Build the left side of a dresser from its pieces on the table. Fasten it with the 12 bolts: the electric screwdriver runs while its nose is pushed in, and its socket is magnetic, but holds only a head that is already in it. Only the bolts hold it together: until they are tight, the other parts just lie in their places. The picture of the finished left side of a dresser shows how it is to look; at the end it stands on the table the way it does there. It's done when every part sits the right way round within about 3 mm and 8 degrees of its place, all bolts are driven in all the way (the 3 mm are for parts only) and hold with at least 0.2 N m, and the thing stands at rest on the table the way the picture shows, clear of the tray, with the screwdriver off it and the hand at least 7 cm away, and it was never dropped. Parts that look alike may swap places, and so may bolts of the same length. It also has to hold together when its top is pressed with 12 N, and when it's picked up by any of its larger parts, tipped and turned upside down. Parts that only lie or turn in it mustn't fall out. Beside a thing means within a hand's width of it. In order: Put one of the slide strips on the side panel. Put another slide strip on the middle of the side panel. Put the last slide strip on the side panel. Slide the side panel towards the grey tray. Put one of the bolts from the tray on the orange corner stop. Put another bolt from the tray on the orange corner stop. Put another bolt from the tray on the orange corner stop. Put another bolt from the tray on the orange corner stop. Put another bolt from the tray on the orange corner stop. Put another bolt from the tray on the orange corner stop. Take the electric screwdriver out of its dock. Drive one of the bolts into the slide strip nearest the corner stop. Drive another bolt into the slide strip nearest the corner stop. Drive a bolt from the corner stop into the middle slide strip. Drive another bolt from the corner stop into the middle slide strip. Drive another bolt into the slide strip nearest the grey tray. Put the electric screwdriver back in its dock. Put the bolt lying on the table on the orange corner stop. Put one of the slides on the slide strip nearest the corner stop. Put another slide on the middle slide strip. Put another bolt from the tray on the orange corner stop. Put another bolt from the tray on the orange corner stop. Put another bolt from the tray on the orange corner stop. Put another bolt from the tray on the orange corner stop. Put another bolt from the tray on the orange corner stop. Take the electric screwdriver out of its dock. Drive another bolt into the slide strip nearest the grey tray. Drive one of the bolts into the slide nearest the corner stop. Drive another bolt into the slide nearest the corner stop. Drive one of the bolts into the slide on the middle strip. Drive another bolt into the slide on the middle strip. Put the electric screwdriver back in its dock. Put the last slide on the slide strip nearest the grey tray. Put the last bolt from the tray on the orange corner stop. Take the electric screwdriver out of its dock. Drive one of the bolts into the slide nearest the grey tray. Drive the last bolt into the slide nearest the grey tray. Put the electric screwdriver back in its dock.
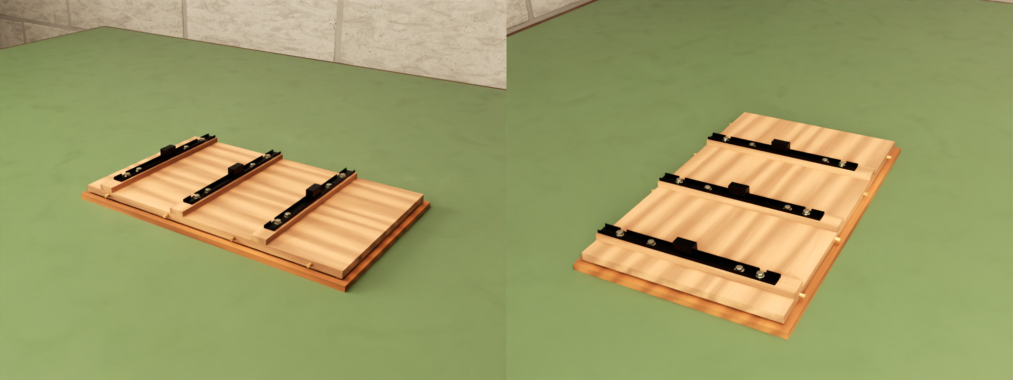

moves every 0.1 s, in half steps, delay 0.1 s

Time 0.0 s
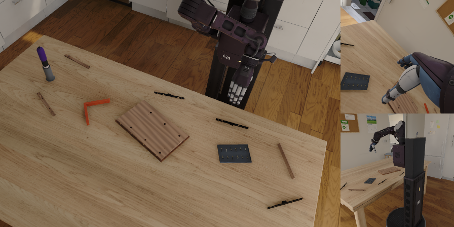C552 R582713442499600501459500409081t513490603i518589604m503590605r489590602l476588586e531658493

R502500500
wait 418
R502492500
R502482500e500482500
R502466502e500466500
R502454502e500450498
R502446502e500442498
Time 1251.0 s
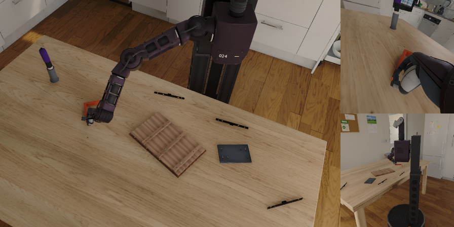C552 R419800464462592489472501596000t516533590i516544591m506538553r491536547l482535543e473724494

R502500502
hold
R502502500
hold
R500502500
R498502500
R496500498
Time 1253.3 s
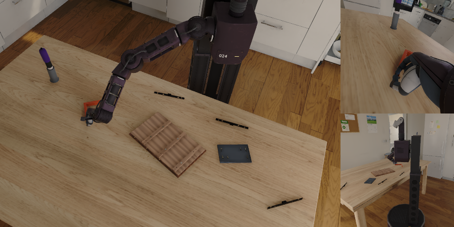C552 R418800464462592488472501596001t517530590i516547591m506538553r491536547l482535543e474727495

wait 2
R502498500
R502488502i499501501
R508480503t499500500
R518476505t499501500i499501500m500499503r500499502l500499502e485470513
R527482508m500499506r500498503e485464509
R525488508t499501500m500498506r500498505l501498505
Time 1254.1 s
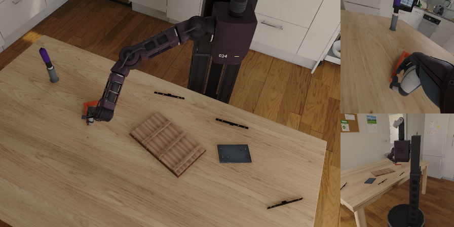C552 R420797464462592488472501596002t516529591i515549592m506537554r492536548l482535544e472724497

R520492505m499499506r500499503l500499503e494480504
R512496505m499500504l500500503
Rm500500502r500500502l500500501
Rm500500502l500500501
R502498500l500500501
Rr500500502l500500501
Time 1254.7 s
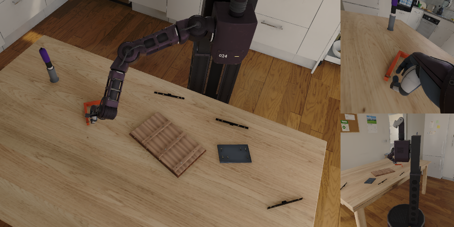C552 R423796465462592489472501596001t515529591i515550592m505536562r492534553l482534549e470719498

Rm500501501r500500502l501499502
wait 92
R502496500
R502488500e502490498
R502478500
R502466502e502468498
R502458500e502458496
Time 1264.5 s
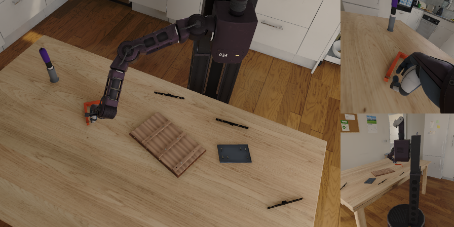C552 R423794465462592488472501596001t515529591i515550592m505537563r492534555l483533550e470717498

R502444500e502444496
R502438500e502440496
R502430502e502432498
R502426502e504428498
R502420500e506424498
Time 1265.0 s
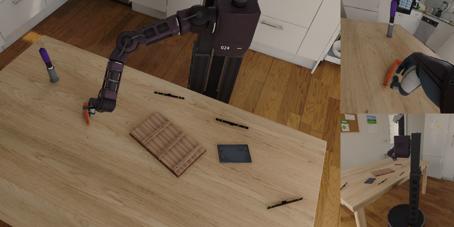C552 R423782465462592489472501596001t515529591i515550592m505537563r492534555l483533550e470704498

R502418500e508420497
R502416502500500500500e510418497
R504416502e512418497
R504420502e514422497
R504426500e516428495
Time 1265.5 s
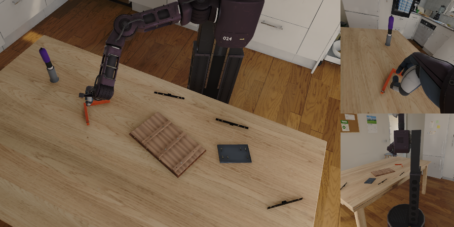C552 R423761465463592489472500596001t515529591i515550592m505537563r492534555l483533550e468684498

R502430502e516432495
R504438502e518440495
R504448502e518448495
R504458502e518460495
R504470502e518470495
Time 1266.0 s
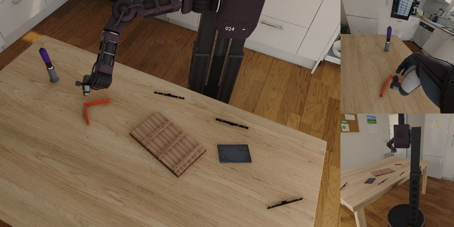C552 R423745465463592489472500596001t515529591i515550592m505537563r492534555l483533550e468668498

R504480502e518482495
Re516492495
Re514500497
hold
hold
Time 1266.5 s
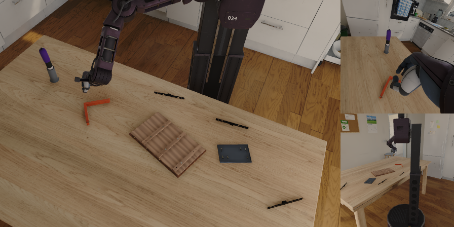C552 R423741465462592489472500596001t515529591i515550592m505537563r492534555l483533550e469664498

hold
hold
R502496500
R504498498500498500500
R509500491500490496500
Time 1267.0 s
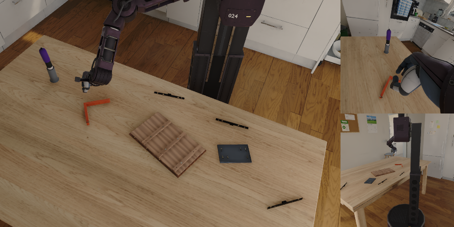C552 R423741465462592489472500596001t515529591i515550592m505537563r492534555l483533550e470664498

R524508476505474490500
R544518455509450485500
R569528433514424477500
R597534413518400471500
R626534403522380470500
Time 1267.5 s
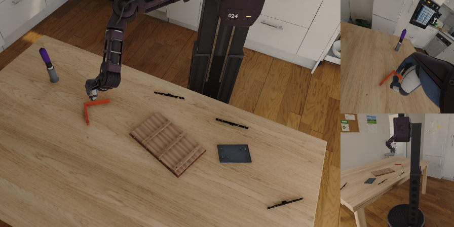C552 R433746455479597484438500579001t515529591i515550592m505537563r492534555l483533550e470665497

R658532400524360472500
R683524408524346474500
R705514421520338479500
R719500440515334487500e513510491
R720486460506338494500
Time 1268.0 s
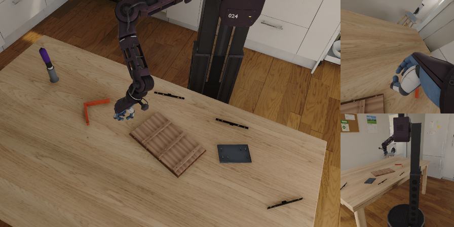C552 R475752433512599502405512470001t515529591i515550592m505537563r492534555l483533550e472666492

R710474482498348500500
R695466497490360501500
R664460510484380503500
R633460516482402505500
R599466518484426505500
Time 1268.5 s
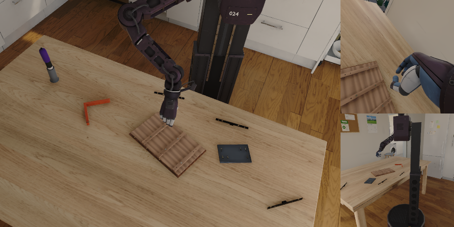C552 R521745431501600507491507401001t515529591i515550592m505537563r492534555l483533550e475668489

R563478513490456501500
R530490506496480500500
R510496503
hold
R502500502500500500500
hold
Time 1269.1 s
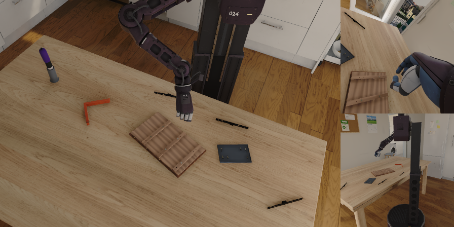C552 R532741433499600500518501402001t515529591i515550592m505537563r492534555l483533550e476668488

R502500500
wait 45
Rt500496504i499505506
Rt499485512i497518513
Rt500473514i497531513
Rt500466509i499532506
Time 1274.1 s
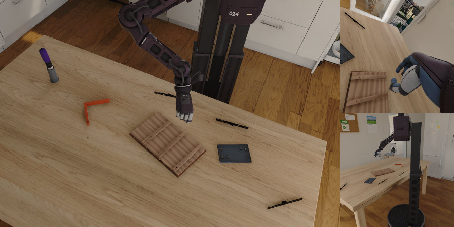C552 R532742432499600500518501402015t515521598i513561602m505537563r492534555l483533550e476668488

Rt499473502
Rt498485499i501510498
Rt498494498
hold
hold
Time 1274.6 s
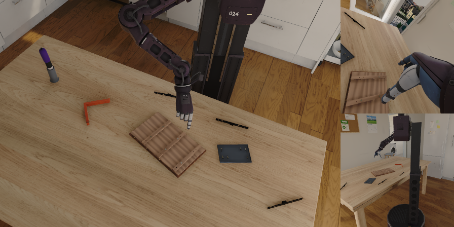C552 R532742432499600500518501402060t513490603i513588604m505537563r492534555l483533550e476668488

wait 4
R502500502t500505502i500497501
R499506516500502498500t500514502i500488501
R493514534502506498500i500488501
R490528557504510498500t500511500i500489500
R490538575504512498500t500507499i500490499
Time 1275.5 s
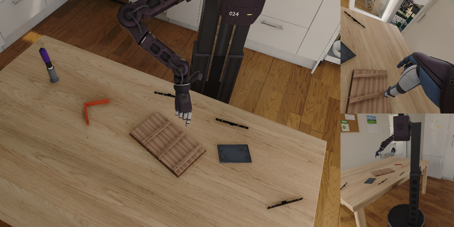C552 R531743436500600501516501401042t513502605i513576606m505537563r492534555l483533550e475669490

R487544589506514496500t500509500i500489500
R485546593506516496500t500511500i500488500
R483550595506518498500t500511500i500489500
R483552595506516498500t500509500i500495500
R485552595506516500500t500502500i500498500
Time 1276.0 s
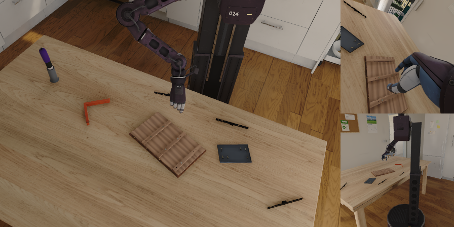C552 R527754458502600505503505400020t513516605i513560605m505537563r492534555l483533550e472673500

R485552597504514500500t500509498i501487497m500500498r500500499l500500499
R487552595504514500500t502521493i503476492m500500497r500500497l500500498
R485552591502514500500t502526491i504473489
R485552591502512502500t500496501i499509502m500500501r500500501l500500501
R487550593500510502500r500500502e510526527
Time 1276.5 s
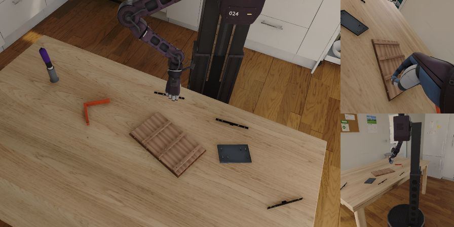C552 R523767481504600508491508401000t514533601i515541600m505537560r492534553l482533548e472678509

R487548593498510502500
R487550593496510502500i499507502r500500501
R487550593496508504500
R487548591494508506500
R490544585494508506500
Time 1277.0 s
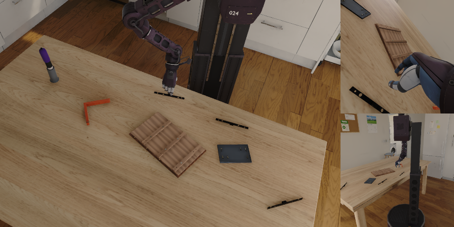C552 R520779503502600505483505402014t513521604i513558606m505537562r492534555l482533550e475685517

R492540576492508505500
R494540552
R496546530
R499544510500502502500
R502538502
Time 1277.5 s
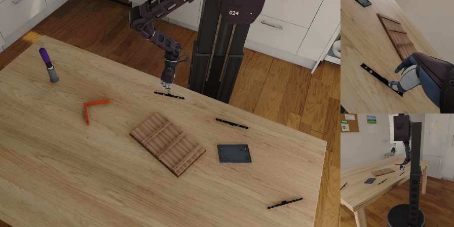C552 R518790517500600500479500402014t513521604i513558606m505537562r492534555l482533550e481694525

R502522498
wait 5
R502500498
hold
hold
hold
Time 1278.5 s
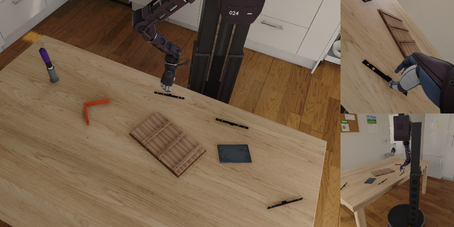C552 R518794517499600500478500402014t513521604i513558606m505537562r492534555l482533550e484698526

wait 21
R500506498
R500518496
R500528494
R500528494
R502524496
R502518498
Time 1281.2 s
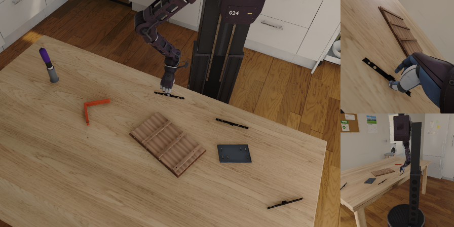C552 R517798516499600500478500402014t513521604i513558606m505537562r492534555l482533550e486700526

R502510500
R500504500
hold
R502500498
hold
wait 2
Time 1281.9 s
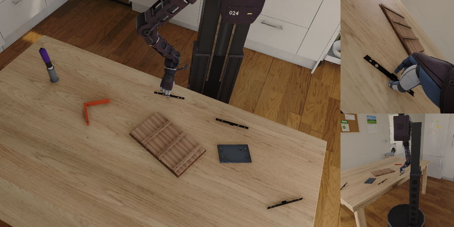C552 R517801516499600500478500402014t513521604i513558606m505537562r492534555l482533550e488702526

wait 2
Rt500505500i500494500
hold
Ri500494500
Rt500504500i501494500
Ri501494500
Rt500503500i501494500
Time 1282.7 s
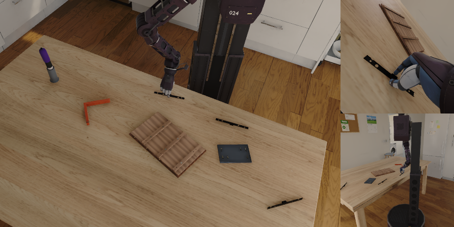C552 R517801516499600500478500402006t513526604i513551606m505537562r492534555l482533550e488702526

Rt499504500i500494499
Ri500494499
Rt499500500i500498499
Rt501503499i501495499m500500499r500500499l500500499
Rm500500498r500500498l500500498
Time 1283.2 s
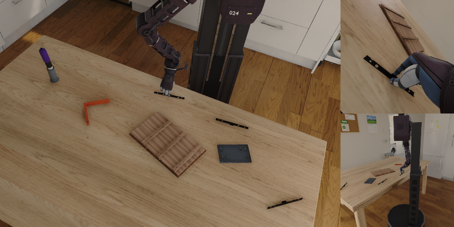C552 R518801516499600500478500402001t512528605i514546606m505537562r492534555l482533550e488702526

Rt501505499i501495499m500500497
Rr500500498l500500498
hold
Rt500504499r500501499l500501499
hold
Rm500500499
hold
hold
hold
hold
hold
hold
hold
hold
hold
hold
Rt501504499
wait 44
R502488500
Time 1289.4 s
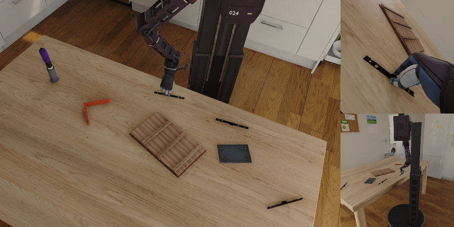C552 R517801516499600500478500402000t513528605i514545606m505537558r492535552l482534547e488702526

R502468500
R499448488502494500500
R496440468504486502500
R489448439506472504500
R481468412508460505500
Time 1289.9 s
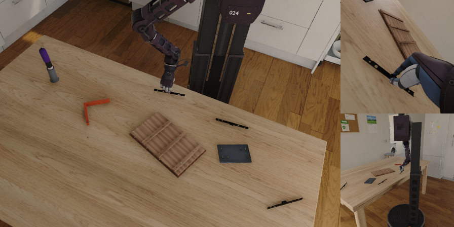C552 R517793514499600502482501402000t513528605i514545606m505537558r492535552l482534547e482696524

R476484394510450505500
R474490388510448505500
R476492390508446503500e482460444
R478492390508448501500
R478492390506448498500
